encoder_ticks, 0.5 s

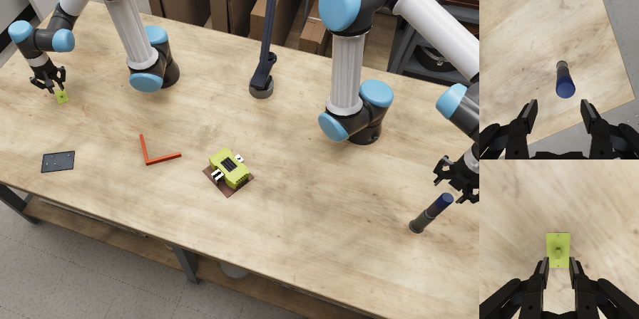R joints -73 4 134 138 90 59, 301 -760 59, 0 0 -100, 74 -68 1, 30. L joints -54 -14 112 98 90 -85, 393 655 277, 0 0 -100, 50 87 0, 62. Camera 1011 281 1221, -47 -18 -86, -34 94 -1
1213,2089,3569,3613,3072,2722,30,1429,1891,3325,3165,3071,1086,62

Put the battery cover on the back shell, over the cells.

1214,2089,3570,3613,3073,2722,30,1413,1908,3331,3187,3071,1071,62
